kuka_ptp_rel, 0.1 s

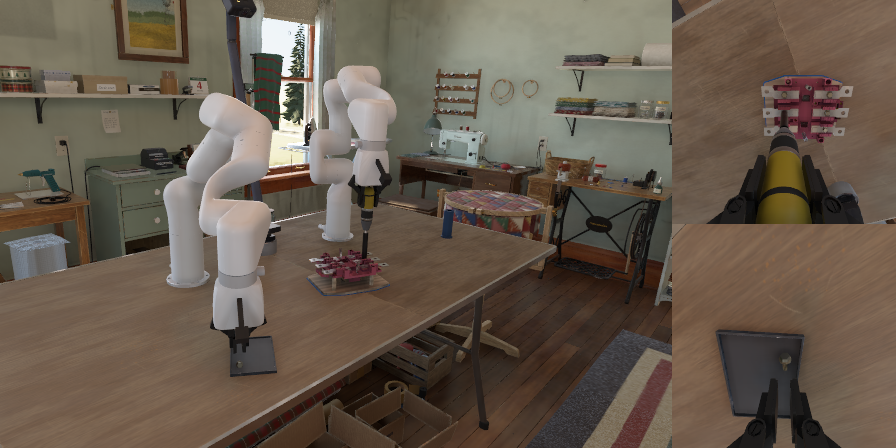R joints 26 39 -52 108 37 61 -12, 543 -489 820, -13 8 -99, -52 -85 0, 12. L joints 21 -4 14 116 2 72 12, 417 71 1021, -5 2 -100, -38 -92 0, 36. Camera 1310 -1024 1345, -66 70 -28, 72 69 3

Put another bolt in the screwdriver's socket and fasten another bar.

L: PTP_REL {A1 0.00, A2 0.02, A3 0.00, A4 0.11, A5 0.00, A6 -0.13, A7 0.00}
L: GRIP(20.2)
